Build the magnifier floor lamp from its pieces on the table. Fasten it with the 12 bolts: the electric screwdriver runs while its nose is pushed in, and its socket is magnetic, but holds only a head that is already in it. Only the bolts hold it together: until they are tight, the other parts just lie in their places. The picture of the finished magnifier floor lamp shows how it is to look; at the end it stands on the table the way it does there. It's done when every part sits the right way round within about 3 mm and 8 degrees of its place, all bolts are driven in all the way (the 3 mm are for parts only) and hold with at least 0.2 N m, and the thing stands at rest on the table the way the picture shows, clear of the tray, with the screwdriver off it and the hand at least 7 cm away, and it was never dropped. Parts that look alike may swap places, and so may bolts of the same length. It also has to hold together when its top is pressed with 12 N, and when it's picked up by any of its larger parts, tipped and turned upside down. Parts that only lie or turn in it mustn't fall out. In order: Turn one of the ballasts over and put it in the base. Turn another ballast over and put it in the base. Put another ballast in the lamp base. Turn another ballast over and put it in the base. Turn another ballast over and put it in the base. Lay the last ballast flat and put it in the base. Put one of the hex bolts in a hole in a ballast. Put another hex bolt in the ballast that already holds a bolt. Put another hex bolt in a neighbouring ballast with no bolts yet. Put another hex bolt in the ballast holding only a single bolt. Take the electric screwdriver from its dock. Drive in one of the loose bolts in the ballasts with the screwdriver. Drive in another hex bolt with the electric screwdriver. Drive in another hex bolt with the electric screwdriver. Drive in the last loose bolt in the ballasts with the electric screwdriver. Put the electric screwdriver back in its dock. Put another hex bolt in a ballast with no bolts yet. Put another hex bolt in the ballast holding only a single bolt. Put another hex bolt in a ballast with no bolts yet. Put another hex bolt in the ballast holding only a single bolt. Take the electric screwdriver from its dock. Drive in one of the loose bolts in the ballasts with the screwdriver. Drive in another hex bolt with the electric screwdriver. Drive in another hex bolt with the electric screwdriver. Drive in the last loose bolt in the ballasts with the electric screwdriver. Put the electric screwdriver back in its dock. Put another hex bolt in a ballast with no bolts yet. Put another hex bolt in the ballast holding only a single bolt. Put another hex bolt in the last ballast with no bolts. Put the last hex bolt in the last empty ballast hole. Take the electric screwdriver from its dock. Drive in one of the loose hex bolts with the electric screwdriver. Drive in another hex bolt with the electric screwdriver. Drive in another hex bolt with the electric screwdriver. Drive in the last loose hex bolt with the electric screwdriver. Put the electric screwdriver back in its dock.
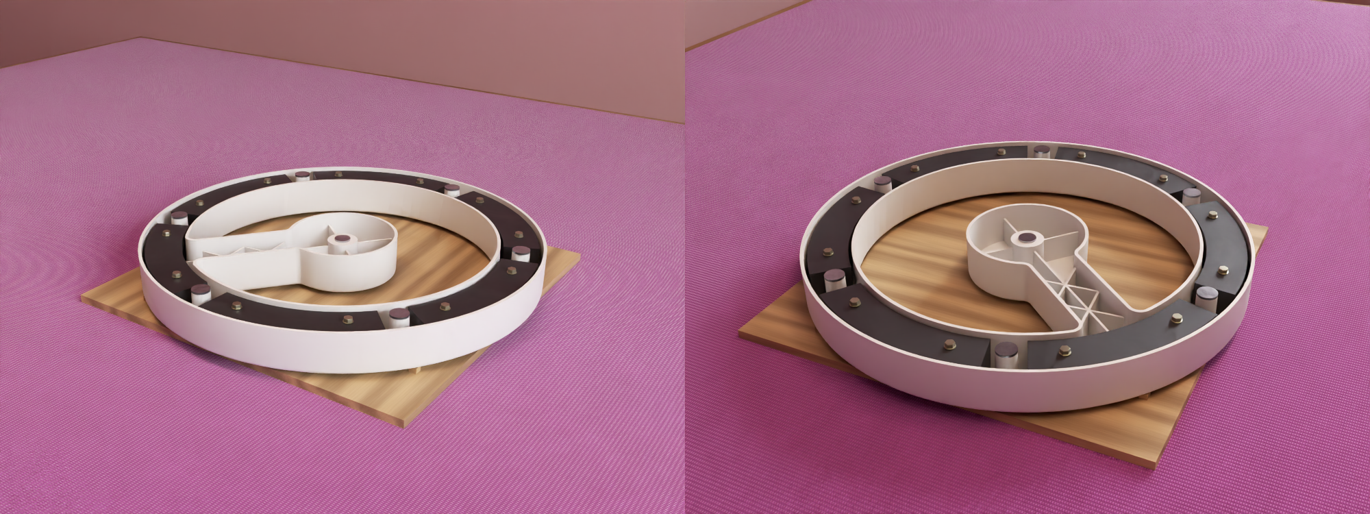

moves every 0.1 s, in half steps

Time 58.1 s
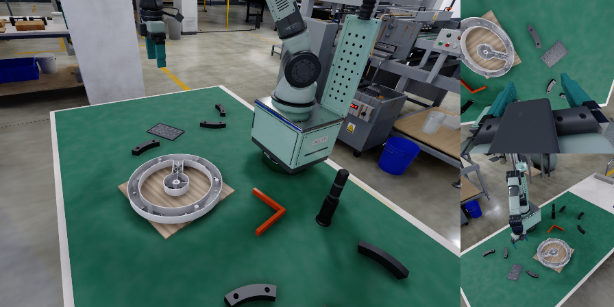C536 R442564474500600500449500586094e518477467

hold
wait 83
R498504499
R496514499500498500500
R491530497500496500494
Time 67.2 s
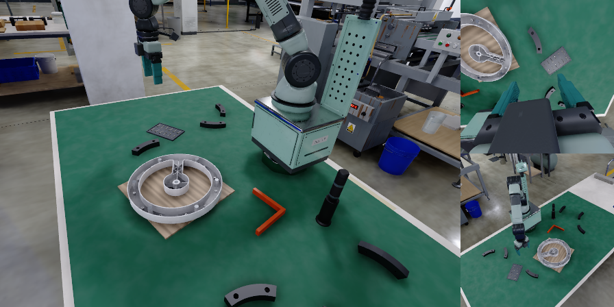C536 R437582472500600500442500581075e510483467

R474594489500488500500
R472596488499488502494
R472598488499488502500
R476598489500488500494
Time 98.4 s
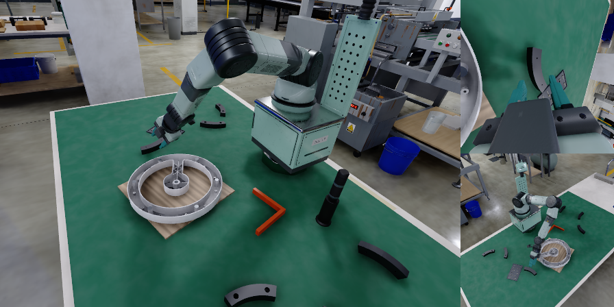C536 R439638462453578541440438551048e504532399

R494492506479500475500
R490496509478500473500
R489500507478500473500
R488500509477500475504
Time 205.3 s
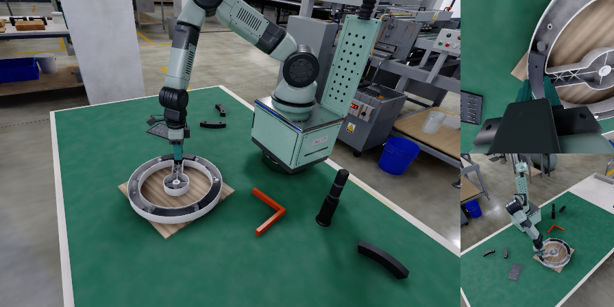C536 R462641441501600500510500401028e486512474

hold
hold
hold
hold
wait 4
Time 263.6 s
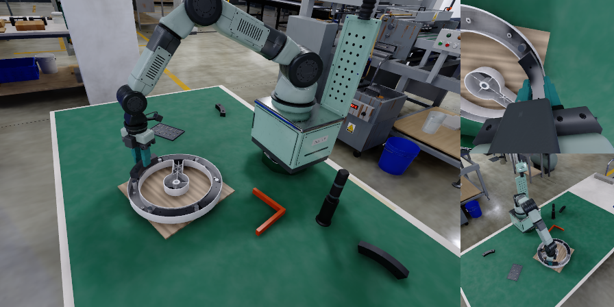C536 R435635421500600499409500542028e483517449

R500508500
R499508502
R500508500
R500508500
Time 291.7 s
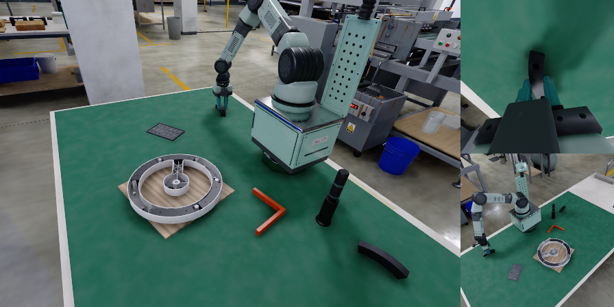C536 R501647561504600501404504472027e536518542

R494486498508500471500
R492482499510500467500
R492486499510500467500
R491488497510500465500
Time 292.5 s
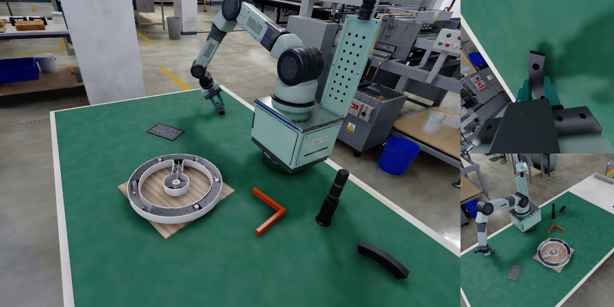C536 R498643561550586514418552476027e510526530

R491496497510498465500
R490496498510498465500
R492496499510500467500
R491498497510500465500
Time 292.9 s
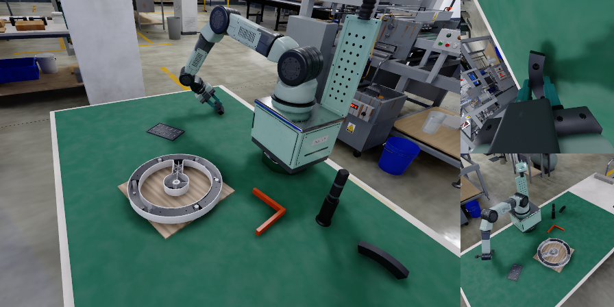C536 R496642560569570520433572480027e500537525

R491500497511500464500
R491500497510500465500
R492500497510500467500
R492502497509498469500
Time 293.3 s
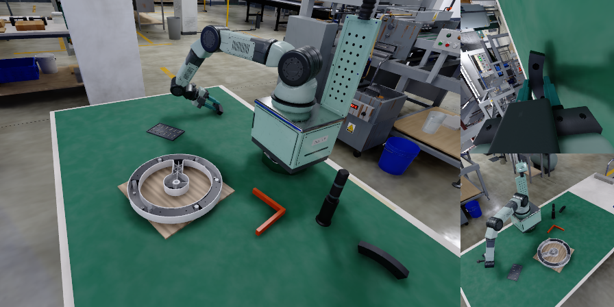C536 R495643560584548524454588487027e492553518

R494504498508498473500
R496504499507500481500
R498502499503500491500
R498500499501500496500
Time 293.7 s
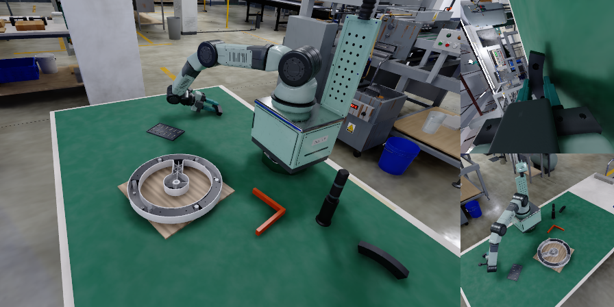C536 R494644559590535526466594490027e489564515

R500502500501500498515
R500500500501500498510
hold
hold
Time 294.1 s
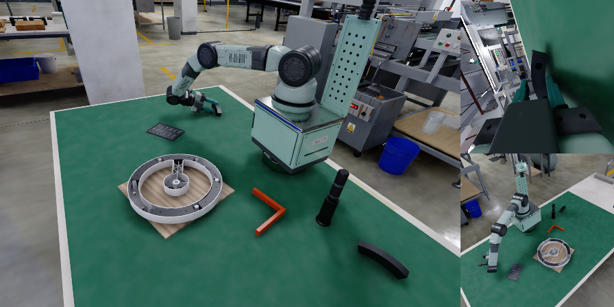C536 R493644559590534527467594491038e489565514

hold
hold
hold
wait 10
R496498499
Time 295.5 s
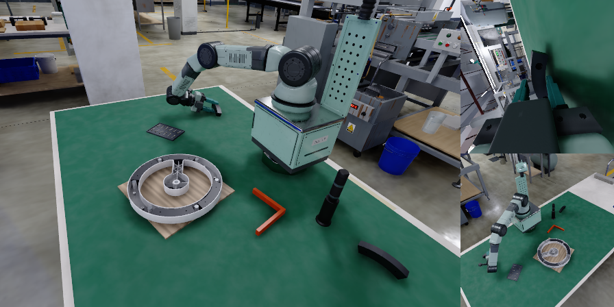C536 R493644559590534527467594491038e489565514

R479486493499500502500
R462472488498500506500
R464468489496500511500
R481474495494500517505
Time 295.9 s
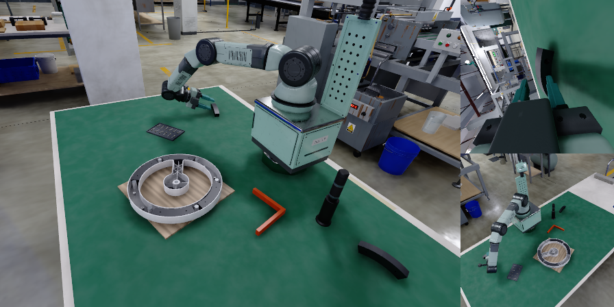C536 R487639557588540526462592489037e488562513

R496482501492500527500
R504490501490500533504
R506494500489500536500e536410534
R508498503489502536500
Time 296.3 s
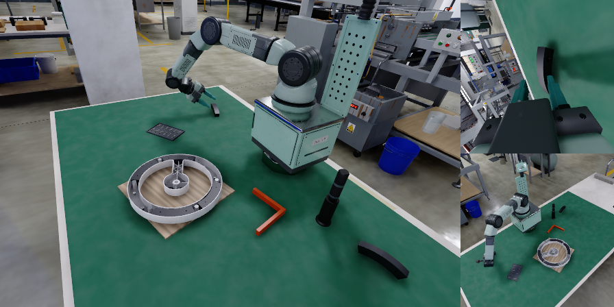C536 R488637558576561523441579482041e492544518

R509498503489502536500
R508498501489500536503
R508498503489500536500
R507498505488500538504
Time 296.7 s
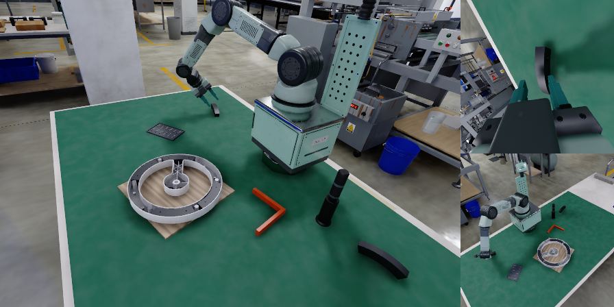C536 R490636558556581517422559477045e502528524

R506498502488500538500
R506498502489500536500
R506498502489500536500
R506498502489500536503
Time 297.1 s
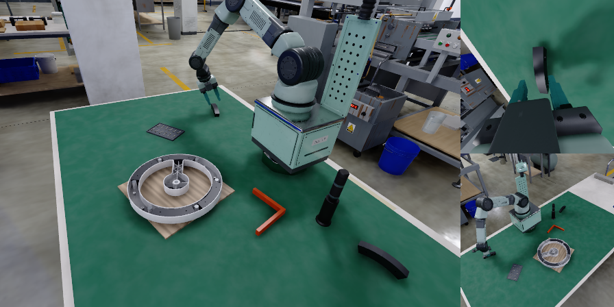C536 R491636559532594510410534473048e515518530

R508496501488500538500
R508498501489502536500
R506498502490502533500
R504498501492500527500
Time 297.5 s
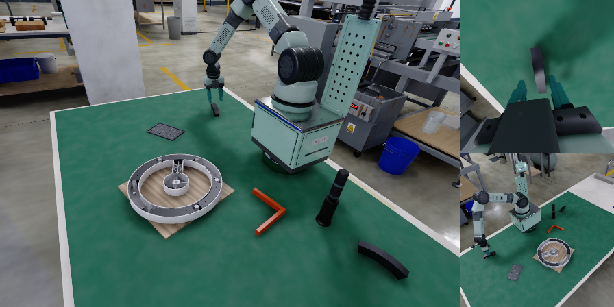C536 R492636559508600503404508472048e530512535

R502498501495500519500
R502500501496500511504
R502500501498500506500
hold
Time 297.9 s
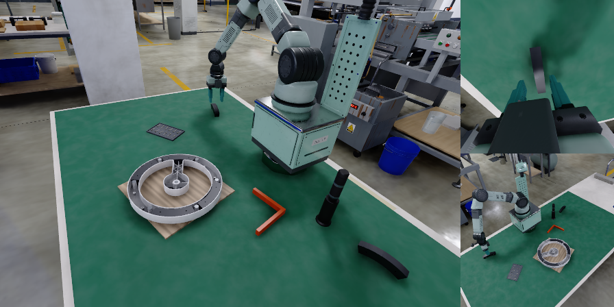C536 R493635559500600501404500472052e536511538

hold
R500500500500500500497
hold
hold
hold
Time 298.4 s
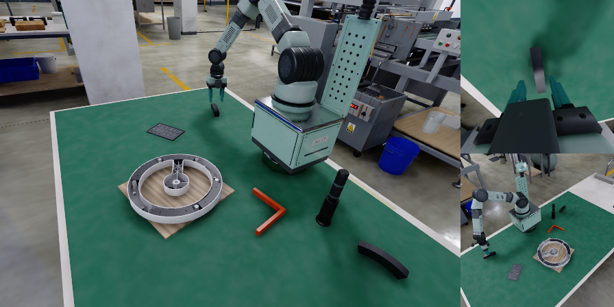C536 R493635559500600501404500472049e536511538

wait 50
R500502500500500500496
R498508499500502500500
R496516499500504500492
R494524498500504500500
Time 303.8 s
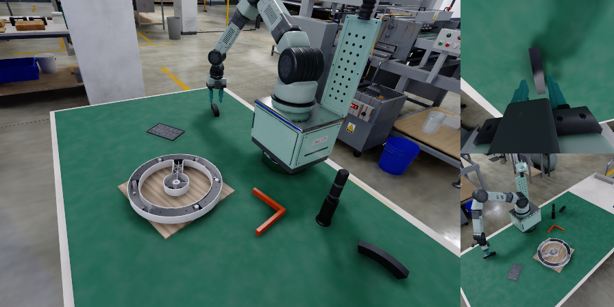C536 R492637559500600501404500473040e535512538

R497532497500504500500
R497532497
R499526497500502500500
R500514500
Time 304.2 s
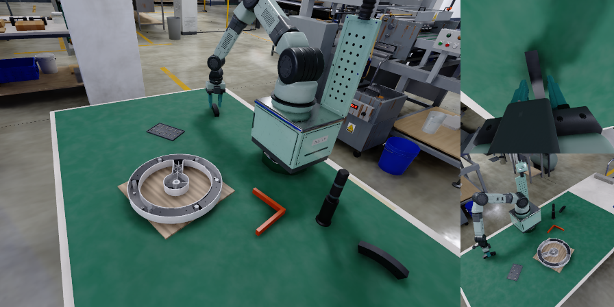C536 R492643558500600500403500475040e532516539

R500508500500500500503
hold
hold
R500498500500500500460
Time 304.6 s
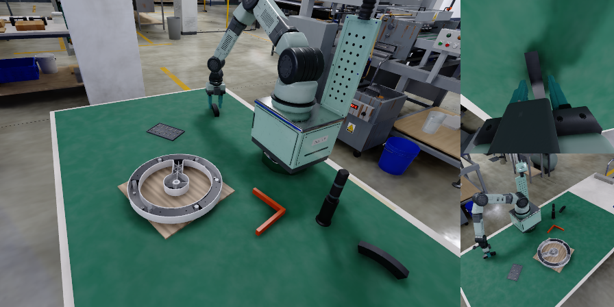C536 R492644558500600500403500475043e532517539

R500500500500500500460
R500500500500500500460
R500500500500500500467
hold
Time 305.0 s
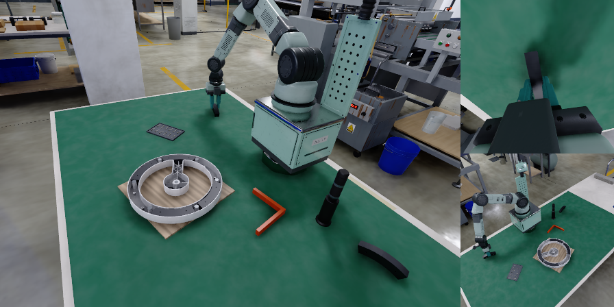C536 R492644558500600500403500475023e532517539

hold
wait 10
R499496502501500496500
R497494501502500490500
R494490498504500482500
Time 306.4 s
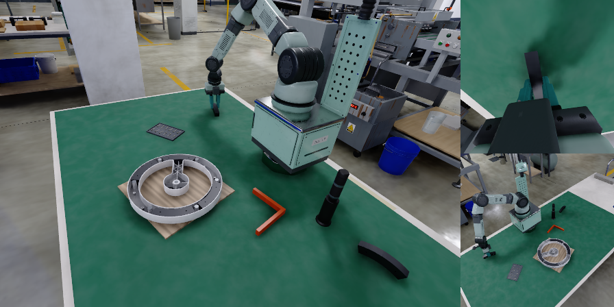C536 R491644558505600501403505475023e530517539

R492490497506500477500
R492490499508500471500
R491490497508500467500
R490492498508500465500
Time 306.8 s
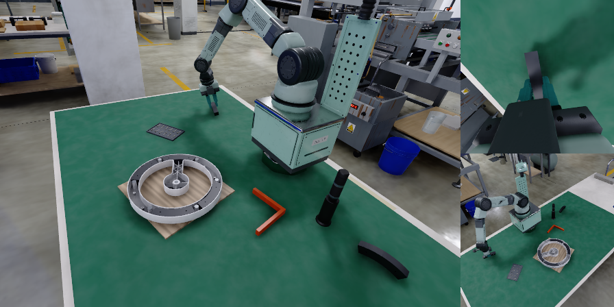C536 R490642558527596507407528476023e518519533

R490496498508500465500
R490498498511500464500
R491498497510500465500
R489500496508500465500
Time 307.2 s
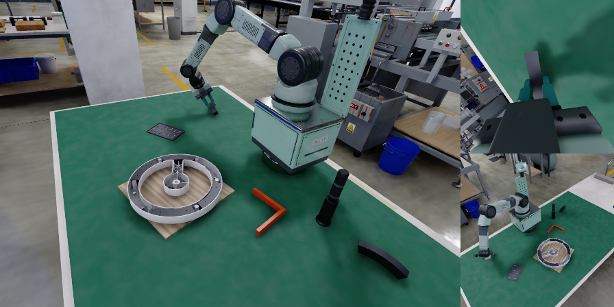C536 R488642558551585513417552479023e505528527

R491502497508500467500
R491506497508500471500
R494506498506500477500
R496504499504500484500
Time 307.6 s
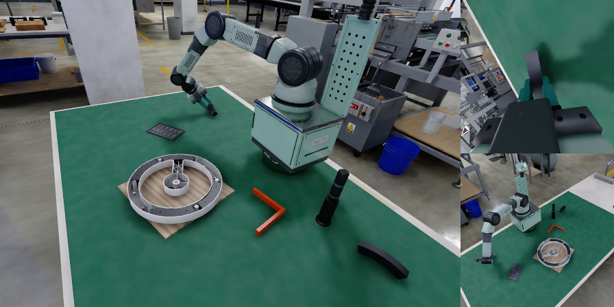C536 R486644557566573516429568482023e496540522

R497504501503500491500
hold
R500500500501500498525
hold
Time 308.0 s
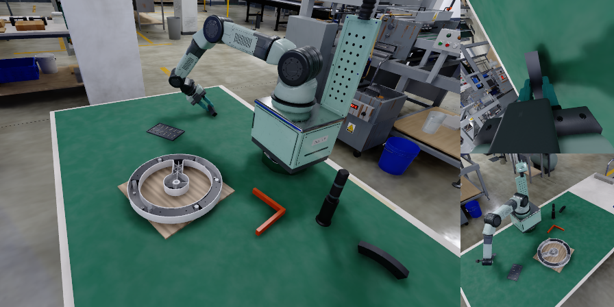C536 R486644557568571517431570483023e495543521

hold
hold
hold
hold
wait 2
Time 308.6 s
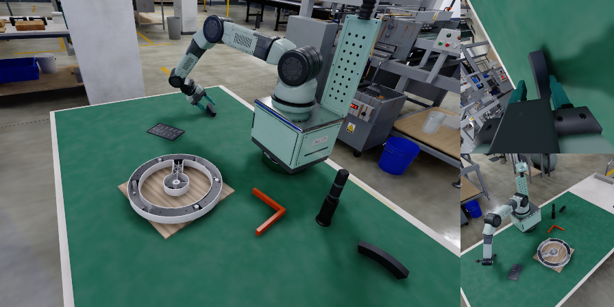C536 R486644557568571517431571483048e495543521

hold
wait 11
R496498499
R473490492
R452480487499500502500
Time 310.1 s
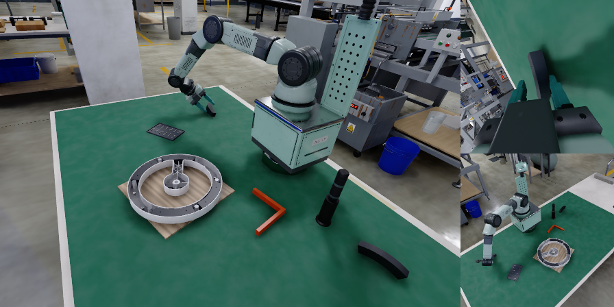C536 R484643556568571517431571483048e494544520

R453476487498500506500e496494494
R470476494498500512500
R487478500495500519500
R500482500493500525500
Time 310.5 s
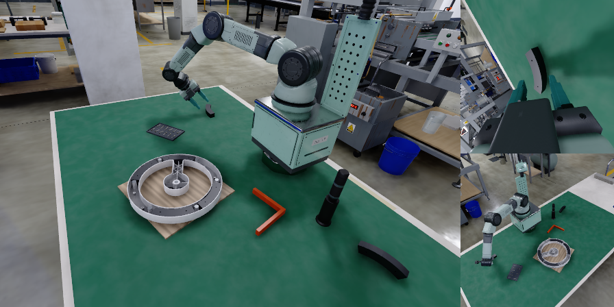C536 R477638555562577516425564482048e495539520

R508490503492500529500
R511496504492500533500
R512500502492500535500
R512500502492500535504
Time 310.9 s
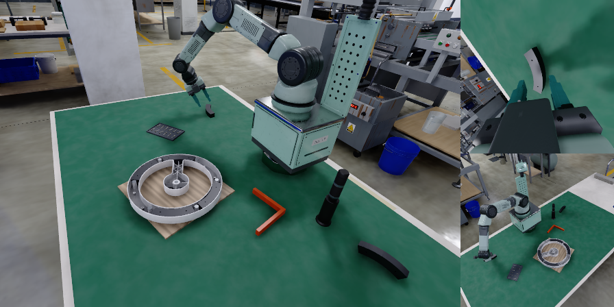C536 R479637555543590511413544478048e505526525

R512502502490500535500
R512502502490500533500
R512502502492500533497
R509502503492500533500
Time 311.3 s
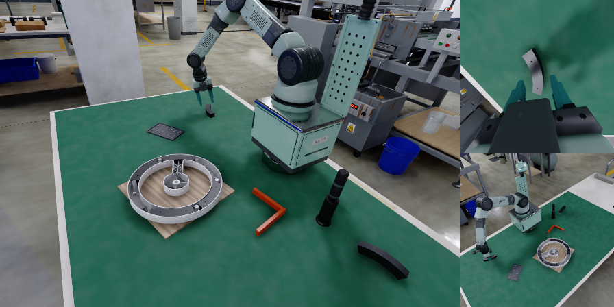C536 R481638556519598505405519476052e517517531

R509502503492500527500
R509502503494500523500
R506500500496500516500
R504500501497500509500
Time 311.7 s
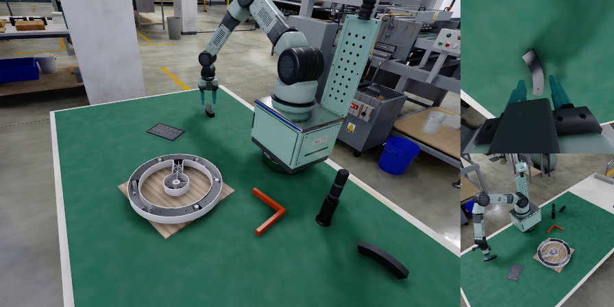C536 R483638556502600501403502476049e527514535

R500500500
R500500500499500502504
hold
hold
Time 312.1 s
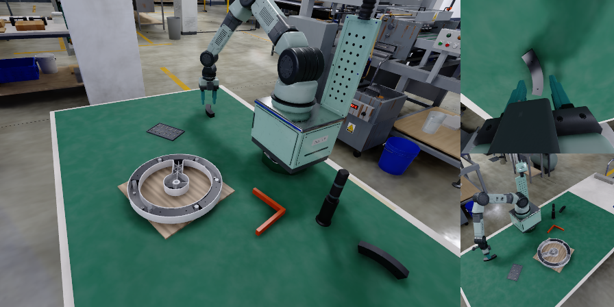C536 R483638556499600500403500476050e529514536

hold
R500500500500500500497
hold
hold
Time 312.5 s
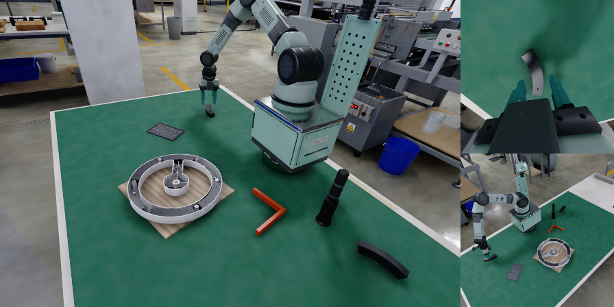C536 R483638556499600500403500476050e529514536

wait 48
R500502500500500500503
R500508500
R500514500500500500496
R500524500
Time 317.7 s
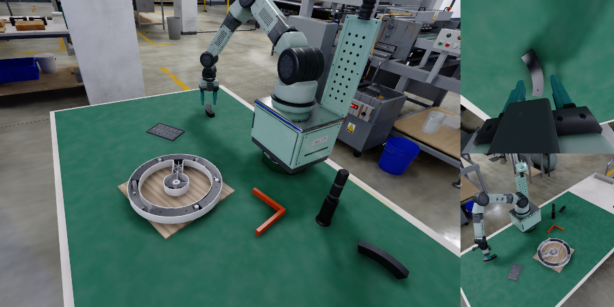C536 R483639556500600500403500476053e528515537

R499532502500502500491
R501532503
R501526503
R500516500
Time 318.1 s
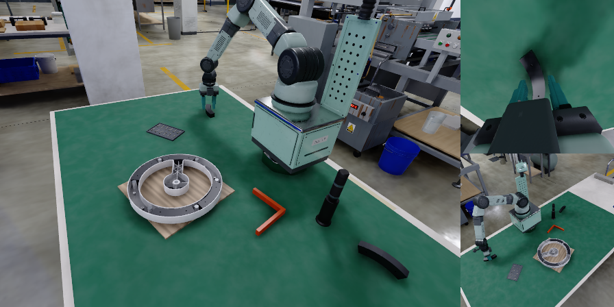C536 R483646557500600500403500476044e526520538

R498506499
R500502500
hold
hold
R500500500500500500460
